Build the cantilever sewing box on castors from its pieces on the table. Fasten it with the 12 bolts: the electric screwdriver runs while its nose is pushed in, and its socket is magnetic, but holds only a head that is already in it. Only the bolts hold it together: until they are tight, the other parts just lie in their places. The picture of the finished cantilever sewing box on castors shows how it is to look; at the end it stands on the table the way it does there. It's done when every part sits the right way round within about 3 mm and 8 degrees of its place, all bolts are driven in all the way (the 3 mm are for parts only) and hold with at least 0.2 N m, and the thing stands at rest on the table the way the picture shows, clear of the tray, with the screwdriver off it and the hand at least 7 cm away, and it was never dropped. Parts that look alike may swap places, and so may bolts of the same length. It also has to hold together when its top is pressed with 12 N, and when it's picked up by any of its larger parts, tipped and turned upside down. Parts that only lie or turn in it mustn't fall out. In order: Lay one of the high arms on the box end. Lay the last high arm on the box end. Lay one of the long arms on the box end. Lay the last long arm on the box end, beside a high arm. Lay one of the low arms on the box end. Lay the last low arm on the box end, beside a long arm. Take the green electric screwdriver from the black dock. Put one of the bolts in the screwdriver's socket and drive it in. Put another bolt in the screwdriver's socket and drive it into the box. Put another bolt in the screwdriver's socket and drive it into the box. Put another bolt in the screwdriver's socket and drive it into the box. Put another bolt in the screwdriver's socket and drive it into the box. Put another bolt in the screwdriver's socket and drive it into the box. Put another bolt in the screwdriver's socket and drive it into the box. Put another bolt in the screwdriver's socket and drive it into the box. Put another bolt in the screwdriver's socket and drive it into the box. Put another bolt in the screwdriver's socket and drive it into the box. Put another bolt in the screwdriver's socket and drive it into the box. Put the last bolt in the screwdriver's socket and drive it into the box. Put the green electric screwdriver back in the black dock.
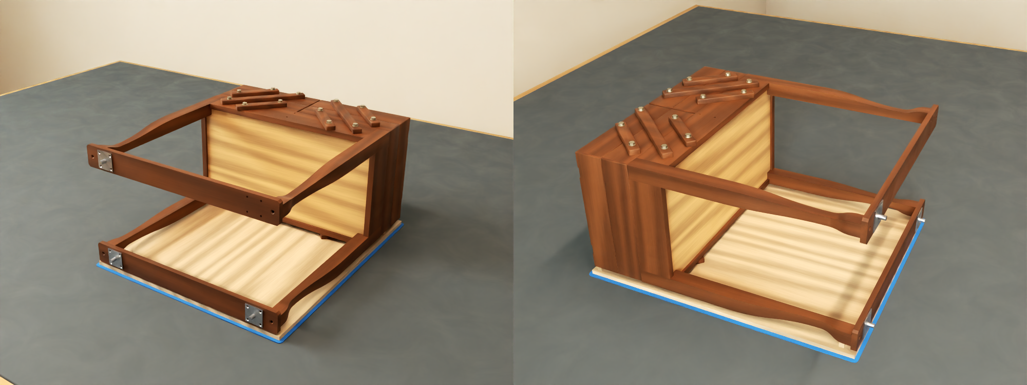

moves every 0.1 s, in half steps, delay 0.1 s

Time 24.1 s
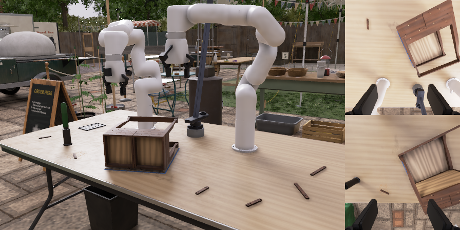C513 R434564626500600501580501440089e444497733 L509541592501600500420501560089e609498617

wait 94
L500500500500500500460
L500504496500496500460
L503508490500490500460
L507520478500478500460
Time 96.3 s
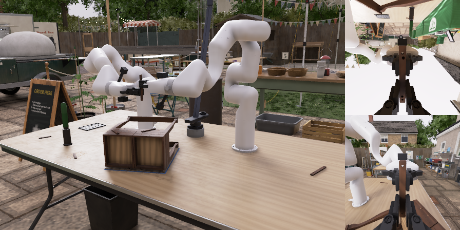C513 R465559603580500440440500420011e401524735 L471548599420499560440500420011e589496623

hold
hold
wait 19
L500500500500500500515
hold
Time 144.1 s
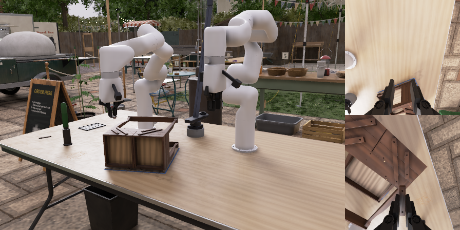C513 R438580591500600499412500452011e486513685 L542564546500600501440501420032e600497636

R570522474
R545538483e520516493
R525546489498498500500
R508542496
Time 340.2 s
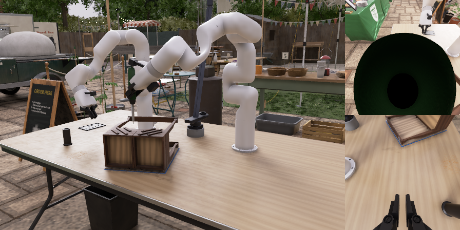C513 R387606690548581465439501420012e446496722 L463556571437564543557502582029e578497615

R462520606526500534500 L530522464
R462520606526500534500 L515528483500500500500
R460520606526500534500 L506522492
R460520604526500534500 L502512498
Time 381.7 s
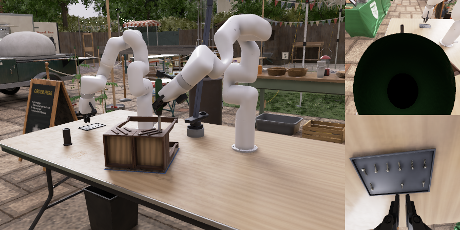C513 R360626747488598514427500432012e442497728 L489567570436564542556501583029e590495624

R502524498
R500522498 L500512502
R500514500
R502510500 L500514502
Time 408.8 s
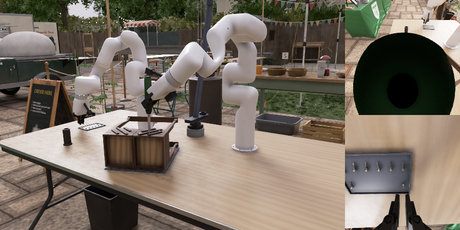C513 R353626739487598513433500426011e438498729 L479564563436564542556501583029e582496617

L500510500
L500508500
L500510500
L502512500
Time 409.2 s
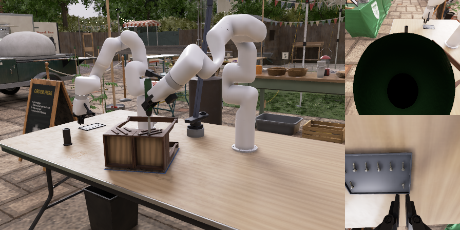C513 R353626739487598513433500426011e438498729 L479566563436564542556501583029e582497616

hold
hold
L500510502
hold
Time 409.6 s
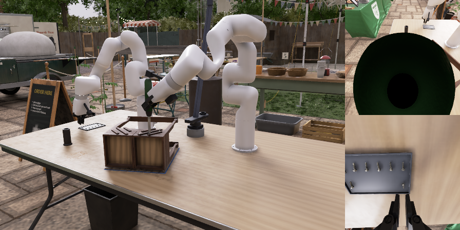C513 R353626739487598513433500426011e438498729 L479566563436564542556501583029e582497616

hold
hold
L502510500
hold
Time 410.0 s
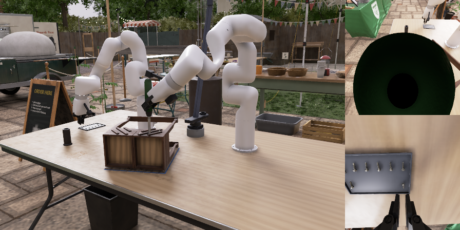C513 R353626739487598513433500426011e438498729 L479566563436564542556501583029e582497616

hold
L500510502
hold
hold
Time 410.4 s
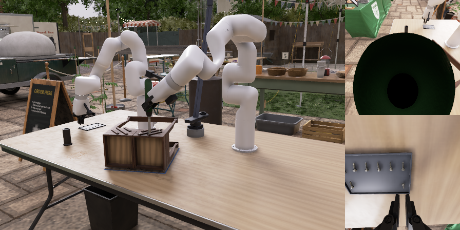C513 R353626739487598513433500426011e438498729 L479566563436564542556501583029e582497616

hold
hold
L500510500
hold
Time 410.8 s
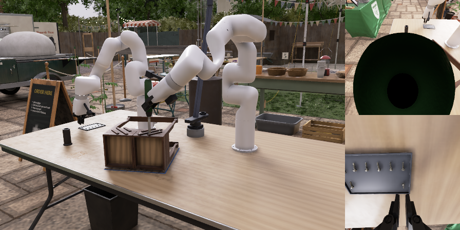C513 R353626739487598513433500426011e438498729 L479567563436564542556501583029e582497616

hold
L502510502
hold
hold
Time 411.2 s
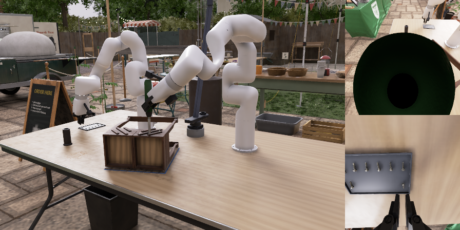C513 R353626739487598513433500426011e438498729 L479567563436564542556501583029e582497616

R500502500
R500506500498496500500
R500512500498492500500
R500518500500490500500 L500510500
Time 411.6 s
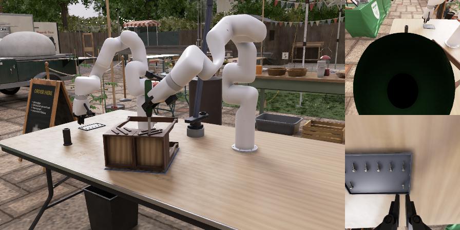C513 R353626739486598512433500425011e438498730 L479567563436564542556502583029e582497616

R500520500500492500500
R500518500
R500514498500498500500
R500510498 L502510502
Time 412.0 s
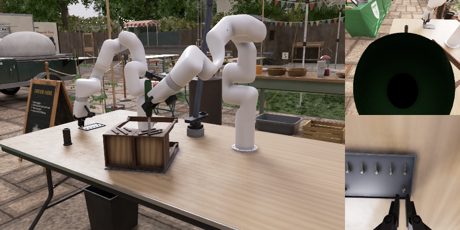C513 R353630739486598511437500422011e435500732 L479567563436564542556501583029e582497616

hold
R498502500
R498500498500500502497
L500510500
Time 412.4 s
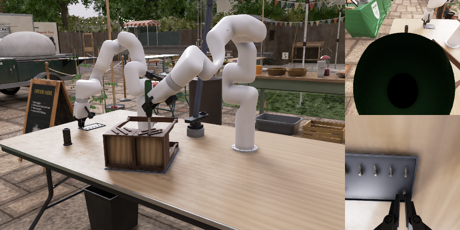C513 R353631739486598511438500422011e434500732 L479567563436564542556502583029e582497616

R500500500500500500500
hold
hold
R504502496 L502510502
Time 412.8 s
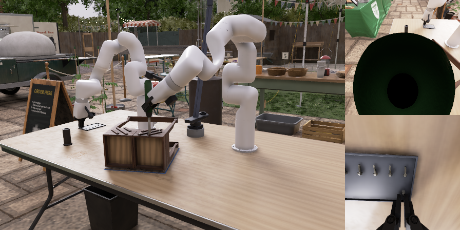C513 R353631738486598511438500422006e434500732 L479567563436564542556501583029e582497616

R510500495
R514500493498500498500
R512500495494500494500
R510504497489500485500
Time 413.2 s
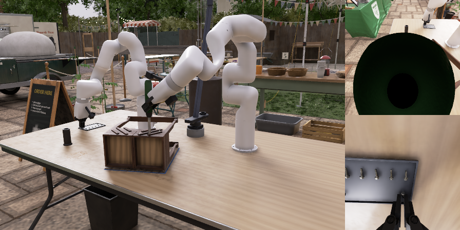C513 R355631738486598511438500422006e435500731 L479567563436564542556502583029e582497616

R504504498485500479500 L500510500
R500504498487500481500
R502504496492500492500
R502504498
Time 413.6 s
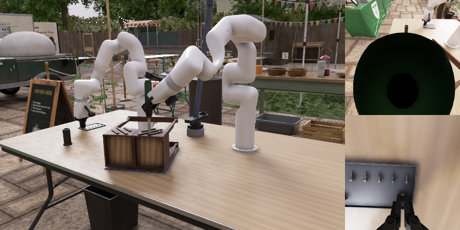C513 R356632737498600502438500422006e433501734 L479567563436564542556501583029e582497616

R504504498500500500494 L502510502
hold
R504502496
R506498496
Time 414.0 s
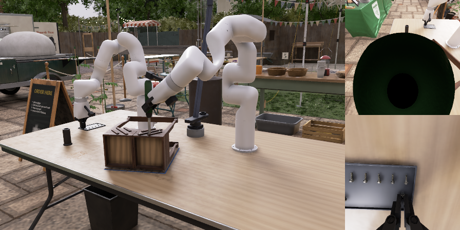C513 R356632737498600501438500422005e433501734 L479568563435564542555501583029e582497616

R504502496
hold
hold
hold
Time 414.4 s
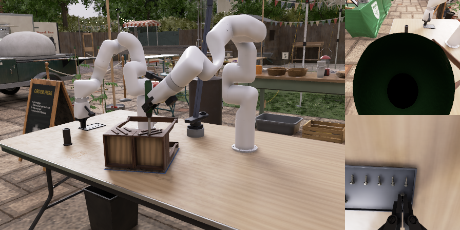C513 R357633736499600501438500422002e433500734 L479568563436564542556502583029e582497616

hold
hold
hold
hold
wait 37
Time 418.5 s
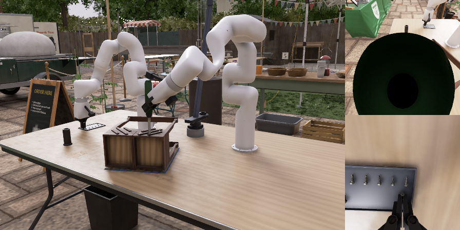C513 R357633736499600501438500422002e433500734 L479568563436564542556502583029e582497616

hold
hold
R500494500 L500504500
R500482500 L500494500
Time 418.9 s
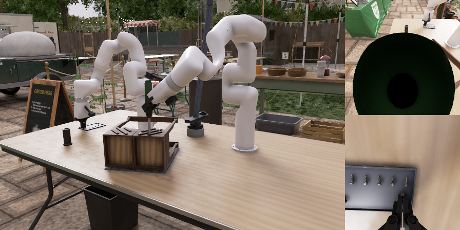C513 R357633736499600501438500422002e433500734 L479568563436564542556502583029e582497616

R502464492498500498500 L500478502
R509450479494500494500 L498462504
R523450453489500485500 L485452517
R536462428483500477500 L468464532500502500500
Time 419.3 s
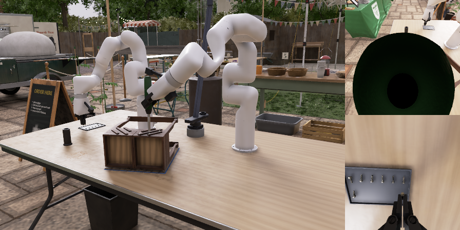C513 R358625733501600499438500422002e438498730 L478562564436564542556502583029e583496617

R548472407480498471500 L449476555500504500500
R552476401478498467500 L436480564500504500500
R552474397476498467500 L426484574500504500500
R552476399474500466500 L423488578500506500500
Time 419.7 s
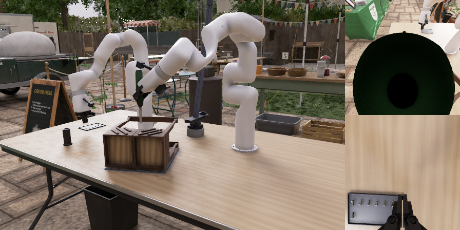C513 R368619714521597485438501421002e442497725 L467558575437564544558501581029e582496618

R552474399474500466500 L426486574
R556472395474498464500 L424484574500504502500
R554470395474498466500 L425486578500506502500
R554472395474500466500 L423486578
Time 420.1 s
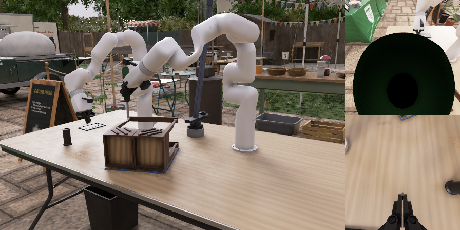C513 R379614693542585469439501421002e440498725 L451555591439564546561501579029e578497618

R552472397474500466500e463512516 L423486578500504500500
R550472399474500466500 L425486578500504500500
R552472397474500464500 L426486574500504500500
R550472397474500466500 L430486570498504502500
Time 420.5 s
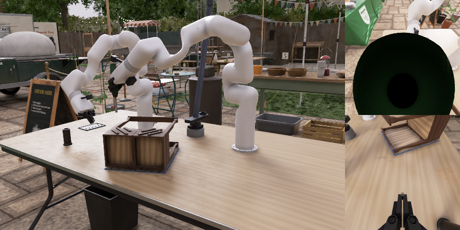C513 R388609675558570457440501420002e434499727 L437553605441564548564500577029e570499615

R552472397474500466500 L438492559500504502500
R550472397474500466500 L453500545500504502500
R552472399476500467500 L473512522
R550470397476500467500 L487518509
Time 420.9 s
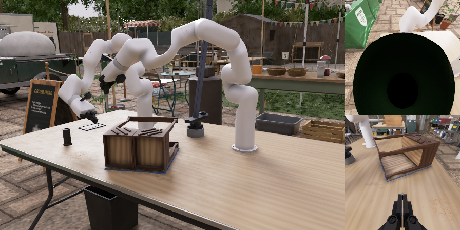C513 R399603653572546448440501420002e424504728 L425552618442564550566501575029e561502614

R550470401476500471500 L498518500
R554472405476502471500 L502510498
R553474421483502479500e464528496
R554480435489502485500 L500498500
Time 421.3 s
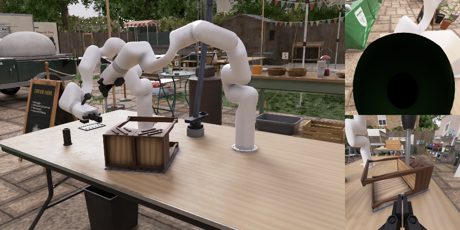C513 R411596631579517442441501419002e412511728 L423555619442564550566501575029e559503613

R549484451 L500498498
R536492468
R519496483
hold
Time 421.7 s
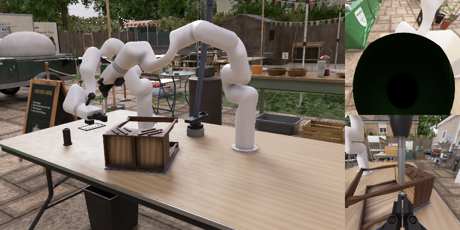C513 R419593621580512441441500420002e410513726 L423555619442564550566501575029e559503613

hold
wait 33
L500500500
L500506500
L500516500
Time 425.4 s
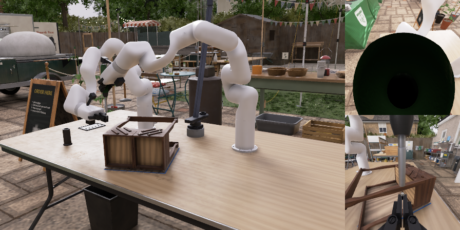C513 R420593621580512441440500420002e411512725 L423555619442564550566501575029e560503613

L500522500
L500518500
R500498500 L500512500
L500510500
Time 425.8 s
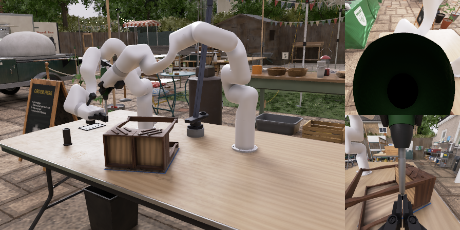C513 R420593621580512441440501420002e411512725 L423559619442564550566501575029e559504613

L500506500
hold
hold
hold
hold
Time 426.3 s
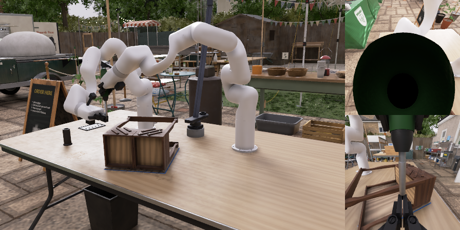C513 R420594621580512441440501420002e411512725 L423560619442564550566501575029e559504613

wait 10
L500508500
L500512500
L500514502
L500516502
hold
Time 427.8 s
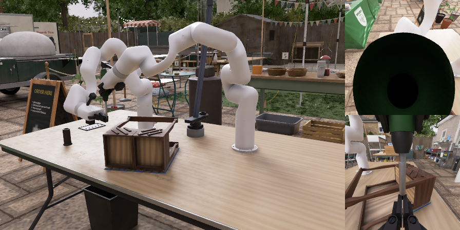C513 R420594621580512441440501420002e411512725 L423560619442564550566502575029e559504613

L500512502
L498502502
L498496502
hold
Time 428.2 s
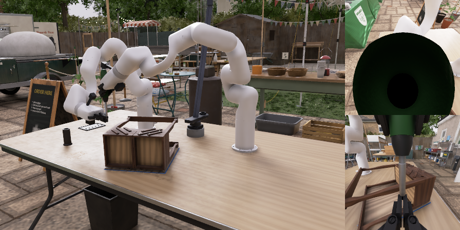C513 R420594621579513441440501420002e411512725 L423561619442564550566501575029e558504613

L500500502
hold
hold
hold
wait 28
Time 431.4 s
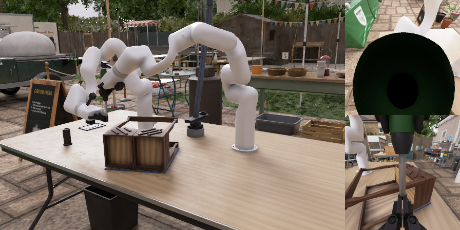C513 R420593621580512441440500420002e411512725 L423560619442564550566501575029e558504613

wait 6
R500500500500500498514
R500500500500500498507
hold
hold
R500498502 L498494496
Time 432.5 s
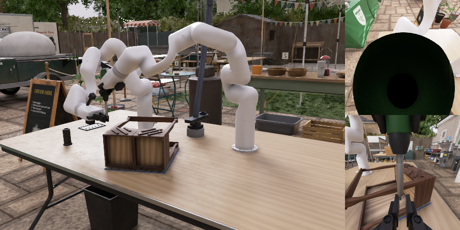C513 R420594621580512441440501420013e410513725 L423560620442564550566501575029e558504613

R487498509 L498482498
R471500524502500500500 L504472494
R451506543510502499500 L521466485500498500500
R444510561526504494503 L542476470500496500500
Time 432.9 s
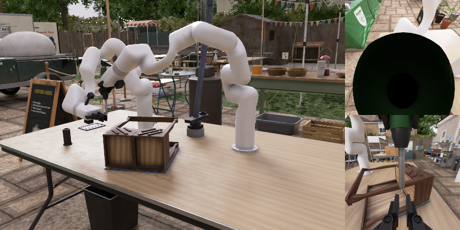C513 R416593625580512441440502420013e410513726 L423557619442564550566501575029e559504613

R447516577551508487503 L567490456500496500500
R455520588569514482503 L583496447500496500500
R460522596581522479503 L596496439500494500500
R462524596585528479495 L596498441500494500500
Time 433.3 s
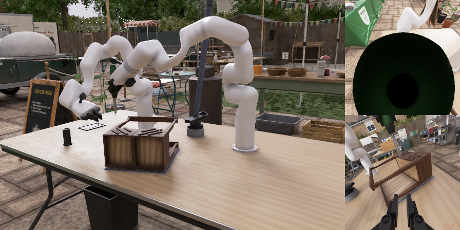C513 R406597641577527442436538433016e417508728 L438555609440564548563502578029e569499616

R464524596583532479500 L598498442500494500500
R460524600585536479500 L600500438500494498500
R460524602583542481500 L598500438502496498500
R464522598579546485500 L598502442502496498500
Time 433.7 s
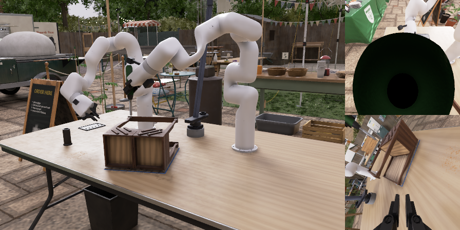C513 R398601662569550447435574485012e429501726 L458555597438564545559502581029e583496623

R464524596577550486500 L596502439500494500500
R462524596575554486500 L587504445
R462522594571558490500 L569514458500498498500
R460522600569562492500 L548524473502498498500
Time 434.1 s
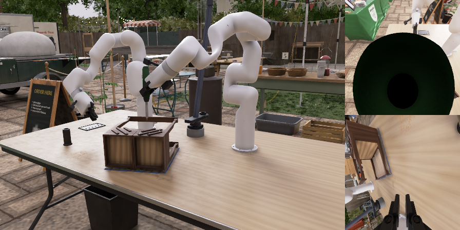C513 R392605680558567455447574541012e438498724 L475556586436564542556502583029e592496629

R462522600566566496500 L523528485
R460522598562570498500 L506526494500500500500
R460522596558572501500 L500514500
R460522598554574503500
